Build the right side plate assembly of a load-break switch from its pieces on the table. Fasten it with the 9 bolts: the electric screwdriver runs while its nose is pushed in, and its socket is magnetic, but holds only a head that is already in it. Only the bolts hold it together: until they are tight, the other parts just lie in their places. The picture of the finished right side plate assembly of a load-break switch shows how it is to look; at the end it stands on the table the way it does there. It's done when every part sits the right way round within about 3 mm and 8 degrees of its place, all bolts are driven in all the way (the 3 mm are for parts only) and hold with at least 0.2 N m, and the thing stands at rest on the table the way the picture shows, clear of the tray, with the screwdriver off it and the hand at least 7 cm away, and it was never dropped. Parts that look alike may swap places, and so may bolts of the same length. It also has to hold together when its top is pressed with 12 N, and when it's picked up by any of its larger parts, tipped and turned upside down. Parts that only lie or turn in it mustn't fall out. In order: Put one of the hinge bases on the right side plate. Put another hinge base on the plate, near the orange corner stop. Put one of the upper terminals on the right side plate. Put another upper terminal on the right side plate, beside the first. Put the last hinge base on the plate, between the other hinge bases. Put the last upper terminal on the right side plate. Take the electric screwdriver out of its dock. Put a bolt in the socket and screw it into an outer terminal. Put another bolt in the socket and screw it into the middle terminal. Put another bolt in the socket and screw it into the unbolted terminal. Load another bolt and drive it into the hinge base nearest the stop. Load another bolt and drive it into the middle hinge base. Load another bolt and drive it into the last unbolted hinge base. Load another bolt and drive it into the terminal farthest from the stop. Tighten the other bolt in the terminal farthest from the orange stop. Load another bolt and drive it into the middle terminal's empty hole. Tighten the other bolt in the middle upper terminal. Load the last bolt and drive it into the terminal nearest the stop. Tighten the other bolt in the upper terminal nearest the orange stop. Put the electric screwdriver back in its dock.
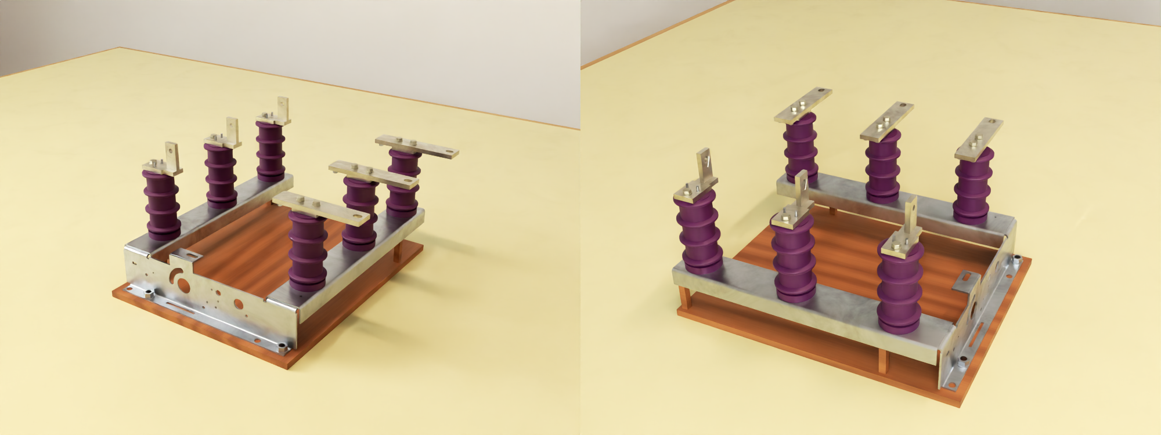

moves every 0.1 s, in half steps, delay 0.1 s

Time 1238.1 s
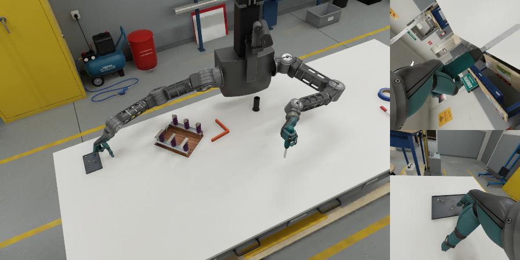C546 R334824524501592462401506512071t515488623i515604624m506543574r490541566e416791610 L595768479535506406594495535000t536438603i520465571m505466571r491469565e673778584

R511508487500500498500 Li501491485
R516512482
R520516481 Lm501489485
R515516486 Lr500489491
R507514494
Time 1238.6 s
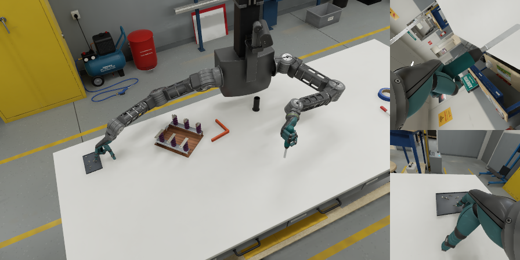C546 R338827520502592462401507512071t515488623i515604624m506543574r490541566e416791609 L595768479535506406594495535000t536438603i519465571m505466570r491469564e673778584

R501510498
R498506499 Lr499489491
R496502499
R494502501
R492502502i500502499 Lm500489485
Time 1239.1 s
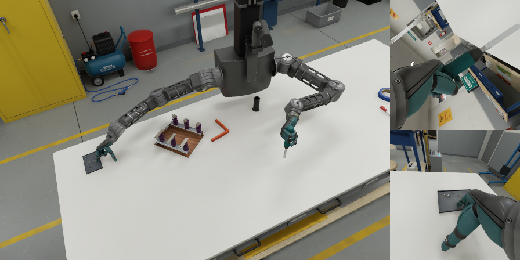C546 R338829519502592462401507512071t515488623i515604624m506543574r490541566e416792609 L595768479535506406594495535000t536438603i520465571m506466570r491469565e673778584

R492500500502500500500
R492500500i500503499
R490500500i500505498
R490500500i500505498
R491500498i500504498
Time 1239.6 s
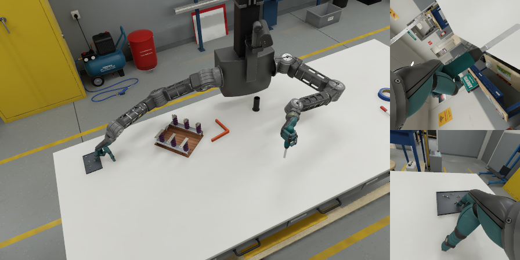C546 R336829520502593462401507512071t515488623i515604624m506543574r490541566e416790607 L595768479535506406594495535000t536438603i520465571m506466570r491469565e673778584

R491500498 Lm499489485
R491500496
R491500496i499505498 Lr498489491
R492500494
R494500493e498486492
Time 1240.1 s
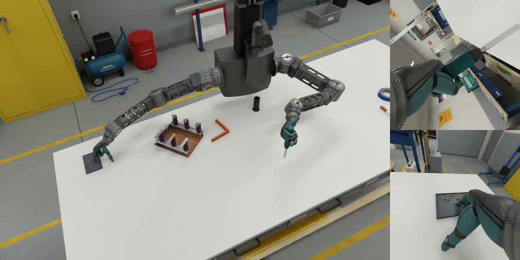C546 R333829519502593462401507512071t515488623i515605624m506543574r490541566e416789605 L595768479535506406594495535000t536438603i519465571m505466570r491469565e673778584

R494500493
R494500491 Lm500489486r499489491
R494500491i500499500
R496500491
R496502491i501499500
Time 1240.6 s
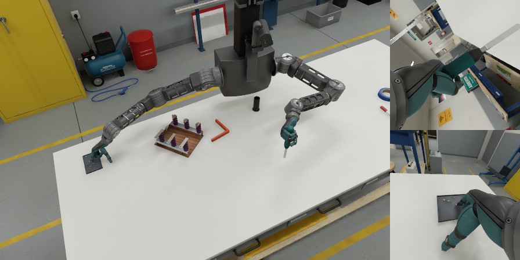C546 R332829517502593462401507512072t515488623i515607623m506543574r490541566e415786602 L595768479535506406594495535000t536438603i519465571m505466571r491469565e673778584

R498500492 Lm501489485
R499500494i501503499 Li502491485
R501502494
R501502494i500505498 Lr500489491
Ri500505498
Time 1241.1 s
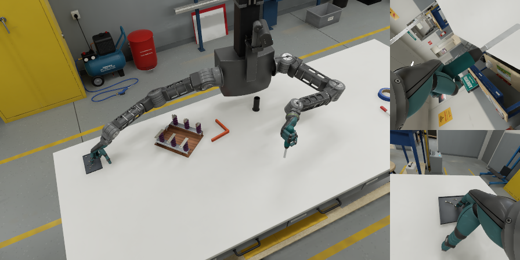C546 R331829515502593462401507512070t515488623i515603625m506543574r490541566e415784600 L595768479535506406594495535000t536438603i520465571m506466571r491469565e673778584

R501500496i500505498
R501500494i500505498
R501500494i500505498
R501500494
R501500494 Lm500490485
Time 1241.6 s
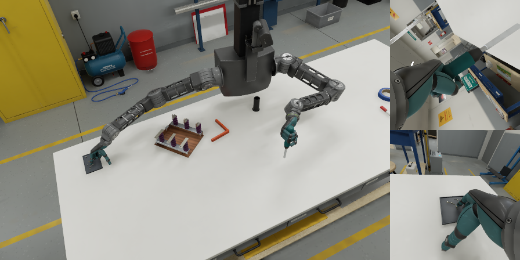C546 R331829514502593462401507512071t515488623i515605624m506543574r490541566e415783599 L595768479535506406594495535000t536438603i520465571m506466571r491469565e673778584

R501500496 Lr499489491
R501500496i500502499
Ri500499500 Lm499490485
R501496498 Lr498489490
R501486498
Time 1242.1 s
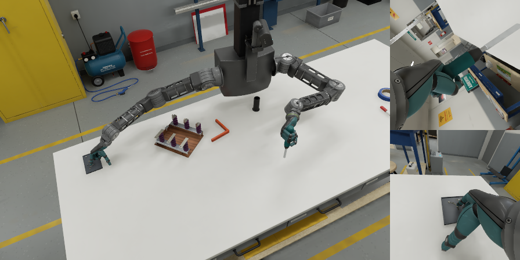C546 R331829513502593462401507512071t515488623i515605624m506543574r490541566e415783598 L595768479535506406594495535000t536438603i520465571m506466571r491469565e673778584

R500478500t500510502i500496501
R493476506502502501500t500516500i499489500
R485480516502506501500t500516498i500490500
R478490526505512503500t500512493i500494498
R469500534509516504500t501512486i500492488
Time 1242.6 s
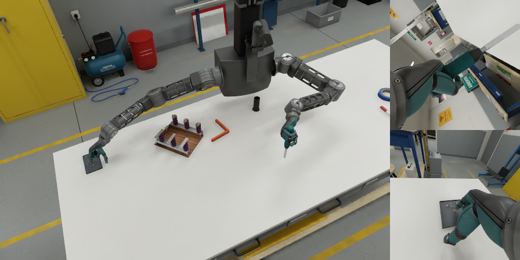C546 R330824515501593463401506514049t515503623i515591626m506543574r490541566e415782598 L595768479535506406594495535000t536438603i520465571m505466571r491469565e673778584

R466504537509518504500t501510486i501489482 Lm500490485r499489491
R467504535507518504500t501511489i501490484
R474504529507514502500t501512495i501491492
R481502521507510502500t501514498i501489499
R490500511t501512499i501488500
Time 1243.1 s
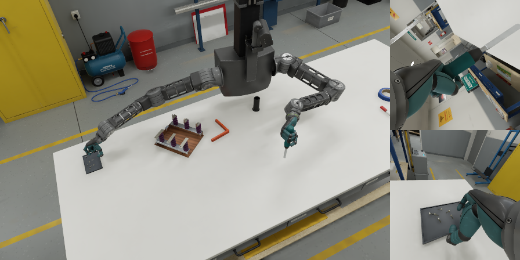C546 R321825524493595471404502529024t516521607i516576607m506543574r490541566e414778596 L595768479535506406594495535000t536438603i520465571m505466571r491469565e673778584

R497498503t501505500i502488500 Lm501490485
R500500500i501495500
Rt500502500i500495500
Rt499496499i500497499
Rt500503497i502490496m500500497r500500498 Lr500489491
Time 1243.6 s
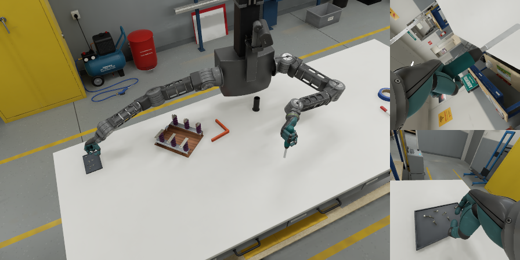C546 R320825526492596472405501531007t518531607i518562608m506543574r490541566e414778595 L595768479535506406594495535000t536438603i520465571m506466571r491469565e673778584

Rt501510495i503486493r500500497
Rm500500497 Li501491485
Ri500496499m500500497r500500497 Lm500490485
Rt499496502i498510505m500500503r500500503
Rt499496503
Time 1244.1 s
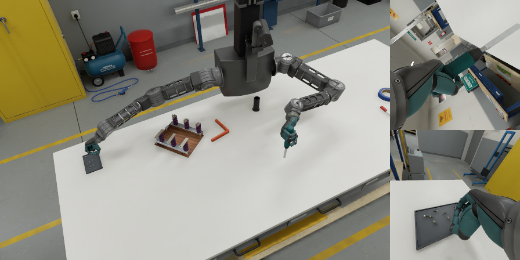C546 R320825526492596472405501531000t518538603i521550603m506543571r490541563e414778595 L595768479535506406594495535000t536438603i520465571m506466571r491469565e673778584

Rt500496503i498508503m500500502 Lr499489490
Rt500498502i499503501m500501501
hold
hold
Lm499490485r498489491
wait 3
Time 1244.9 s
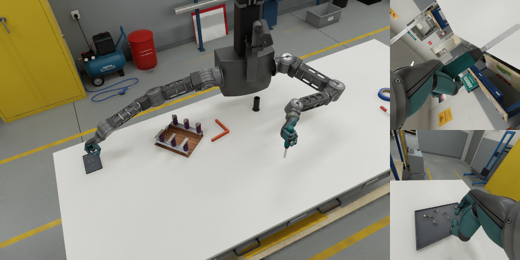C546 R320825526492596472405501531003t517534606i518560608m506544574r490541566e414778595 L595768479535506406594495535000t536438603i520465571m505466571r491469565e673778584

hold
hold
Lm500490485
hold
hold
Li502491485r500489490
Lm501490485
hold
hold
Lr499489491
hold
hold
hold
Lm500490485
hold
hold
hold
Lr498489491
hold
Lm499490485
hold
hold
hold
hold
Lm500490485
Lr499489490
hold
hold
Lr500489491
hold
hold
Lm501490485
hold
hold
hold
hold
Lm500490485r499489490
hold
hold
Lr498489491
Li501491486
hold
hold
Lm500490485
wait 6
Lr499489490
hold
Lm499490485
Lr500489491
hold
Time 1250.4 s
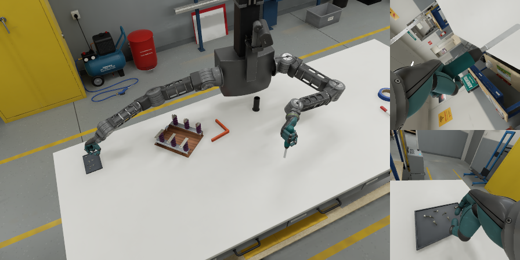C546 R320825526492596472405501531003t517534606i518560608m506544574r490541566e414778595 L595768479535506406594495535000t536438603i519465571m505466571r491469565e673778584

hold
hold
Li502491485m500490485
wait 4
Lr499489490
hold
Lm501490484
hold
Lr498489491
hold
hold
R500502498498502500500
R500504498498506500500
R498508499498510500500 Lm500490485r499489491
R497510495497516503500e499484488
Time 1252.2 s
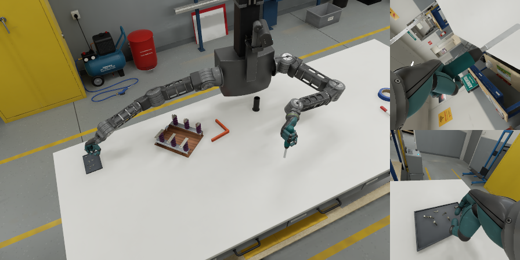C546 R320825526490595472406501534003t517534606i518560608m506544574r490541566e414778595 L595768480535506406594495535000t536438603i520465571m506466570r491469565e673778584

R494514493495520503500
R494516493493520504500
R493514496493520504500e506492476
R494516499495520503500
R495514497494518501500 Lm499489485
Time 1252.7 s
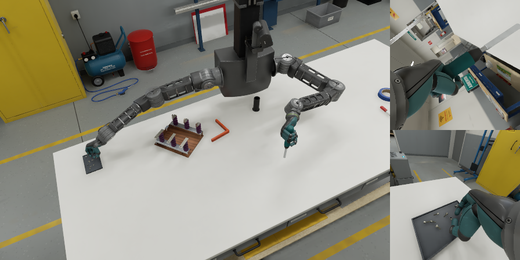C546 R318829524482593469413500550003t517534606i518560608m506544574r490541566e415774590 L595768479535506406594495535000t536438603i520465571m506466571r491469565e673778584

R497518497496514501500 Li501491485
R499516496497510503500
R499516496499508502500
R500512498
R501506498 Lm500489485
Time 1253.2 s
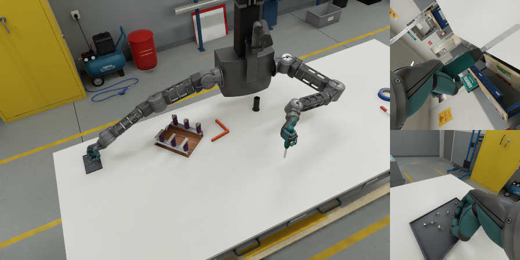C546 R317834523477592468419501559003t517534606i518560608m506544574r490541566e418778583 L595768480535506406594495535000t536438603i519465571m505466571r491469565e673778584

R500502500
hold
Lr500489491
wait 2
Lm501489485
hold
Rt500499501
Lr499489491
hold
R502504500
Li502491485m500489486
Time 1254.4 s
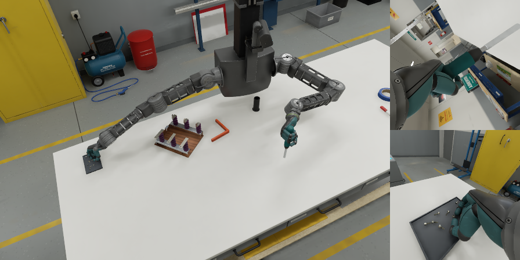C546 R317834523477592468419500559003t518534606i518560608m506544574r490541566e418779583 L595768479535506406594495535000t536438603i519465571m506466571r491469565e673778584

hold
R502502500
Lr498489490
hold
Rt500500501i500499500
Rt500504500i501495500
Lm499490485
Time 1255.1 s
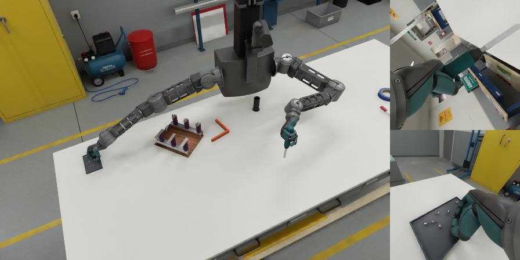C546 R317834523477592468419500559003t518534606i518560608m506544574r490541566e418779583 L595768479535506406594495535000t536438603i520465571m506466571r491469565e673778584

R500504500i500495500
Rt499502500i500495500
hold
R502502500t499502500i500497500 Lr499489491
Rt500503500
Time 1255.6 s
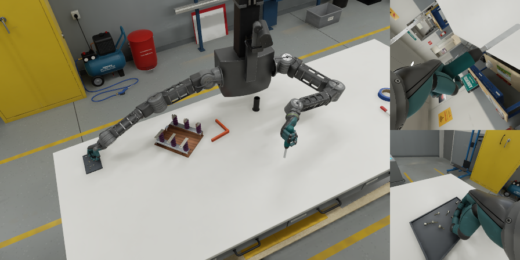C546 R317834523477592468419500559000t518538606i519552608m506544574r490541566e418779583 L595768479535506406594495535000t536438603i520465571m505466571r491469565e673778584

R502504500t500503500
Rt500500499i500498499 Lm500490485
Rt500501498i501497498m500500497r500500497
Rt500501499
Rt500502499m500500497r500500497
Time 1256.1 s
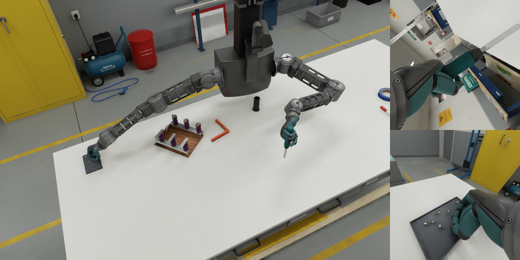C546 R317834523477592469419500559000t518539605i519552607m506544573r490541565e418779583 L595768479535506406594495535000t536438603i520465571m505466571r491469565e673778584

Rm500500497r500500497 Lm501490485
Ri500497499m500500497r500500497e505516497 Lr500489490
Rm500500497
Rm500500497r500501498
Li501491485
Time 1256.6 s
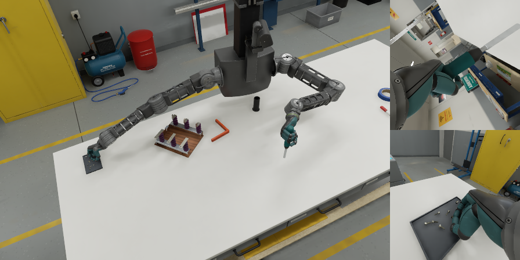C546 R317834523477592468419500559000t518539606i519552608m506544568r490541560e419781582 L595768479535506406594495535000t536438603i520465571m506466571r491469565e673778584

hold
Lm500490485r499489491
R502502501
R502498501
R502496500
R500490498t500503499
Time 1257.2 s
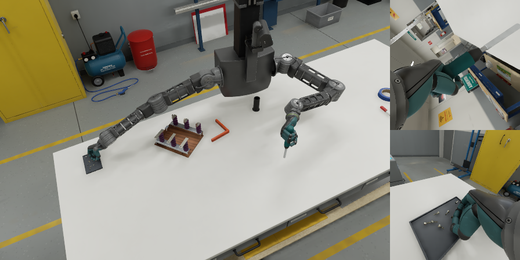C546 R317834523477592469419500559000t518538606i519551608m506544566r490542559e418781583 L595768479535506406594495535000t536438603i520465571m506466571r491469565e673778584

R500484498
R500480498 Lr498489491
R499478502 Lm499490485
R500476502
R500482500
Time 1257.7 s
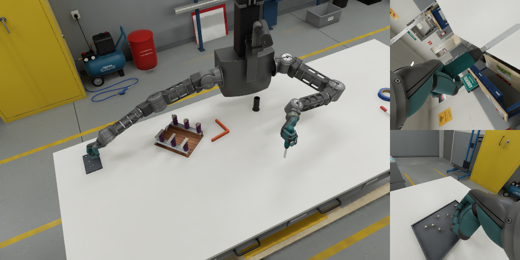C546 R317829524477592469419500559000t518539606i519551608m506544566r490542559e418779584 L595768479535506406594495535000t536438603i519465571m505466571r491469565e673778584

R500488498
hold
Lm500490485
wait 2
Lr500489490
hold
Lm501490485
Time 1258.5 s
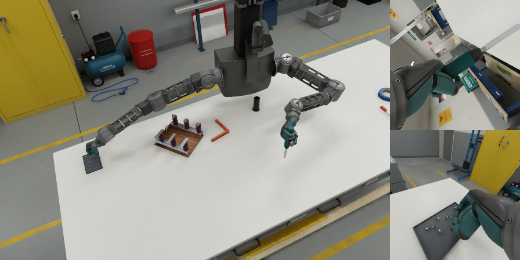C546 R317827523477592468419500559000t518539606i519551608m506544566r490542559e417778585 L595768479535506406594495535000t536438603i519465571m505466571r491469565e673778584

hold
hold
hold
hold
Li502491485
hold
Lr499489491
Lm500490485
hold
Lr498489490
hold
hold
Lm499490484
hold
Lr499489491
hold
hold
hold
hold
Lm500489485
hold
hold
hold
Lm501489485
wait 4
R500494500 L500494500r500489491
R500486500e500488502 L500484500
R500476500e502476500 L500474500m500489485
